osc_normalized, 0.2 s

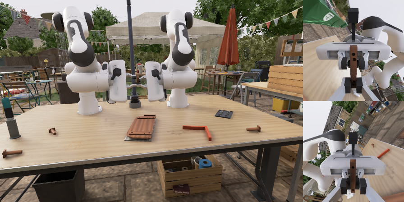R 564 -17 292, 0 100 0, 50 0 -87, 22. L 540 11 280, 0 -100 -1, -50 -1 87, 9. Camera 1301 -38 380, -96 13 -25, 14 99 -3

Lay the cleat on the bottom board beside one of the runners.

[0.002, 0.035, 0.004, 0.000, 0.000, 0.000, 0.45, 0.000, 0.001, 0.000, 0.000, 0.000, 0.000, 1.00]
